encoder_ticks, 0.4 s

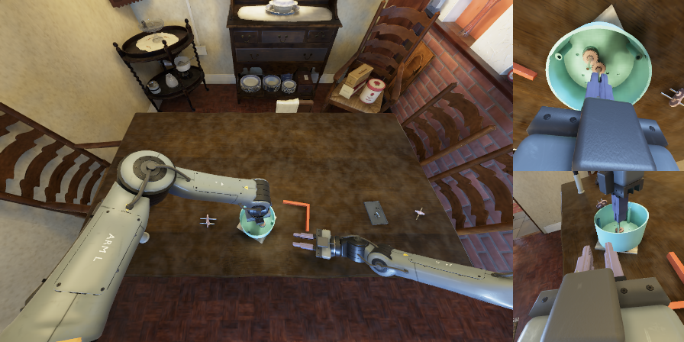R joints 53 68 -120 109 13 30 38, 302 -158 136, 18 93 -31, 98 -18 0, 24. L joints 85 1 -125 89 -55 -6 11, 401 -4 86, 2 0 -100, -23 97 0, 4. Torso joints 743. Base. Head 0 62. Camera 224 0 857, 47 0 -88, 0 -100 0
2655,2819,685,3284,2200,2389,2480,24,3012,2061,628,3060,1424,1982,2176,4,743,0,0,2048,2048,2753

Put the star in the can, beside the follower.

2655,2819,685,3284,2200,2389,2480,24,3011,2060,628,3059,1425,1982,2175,19,743,0,0,2048,2048,2753
